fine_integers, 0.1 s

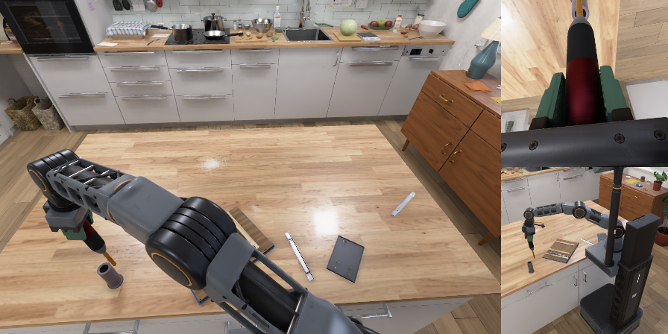R 387 553 315, -3 22 -98, -100 -2 2, 35. Base. Camera 23 161 829, 73 -5 -68, -7 -100 0
38701,55342,31465,-21372,20929,2586,3462,0,0,0

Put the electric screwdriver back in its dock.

38679,58423,31233,-20691,20924,2732,0,2,1,-3
